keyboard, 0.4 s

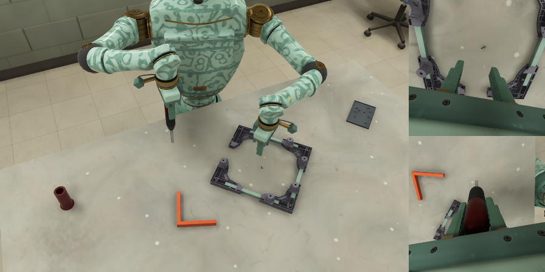R -111 804 813, 0 100 0, -35 0 94, 32. L 215 983 809, 0 100 1, -53 1 -85, 46. Base. Camera 1086, 0 75 66, 100 0 0

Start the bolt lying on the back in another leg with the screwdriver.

R> x32 L> d3 f21 s9 e32
